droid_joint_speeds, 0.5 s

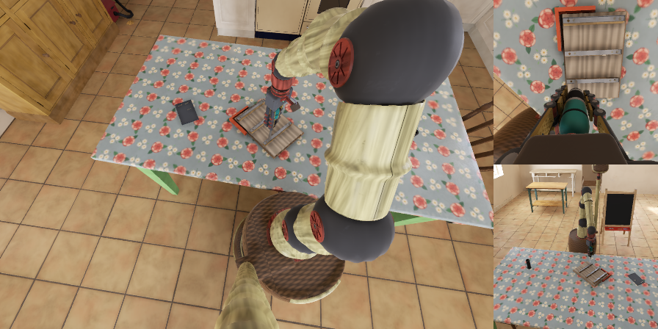R joints 13 -4 33 106 1 45 -37, 475 -95 942, 1 1 -100, 40 -92 -1, 34. Torso joints 155. Base. Camera 32 172 1623, 38 -13 -91, -31 -95 0

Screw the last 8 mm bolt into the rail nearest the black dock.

[0.01, 0.00, 0.02, 0.01, 0.00, -0.03, -0.01, 0.99, 0.000, 0.000, 0.000, 0.000]
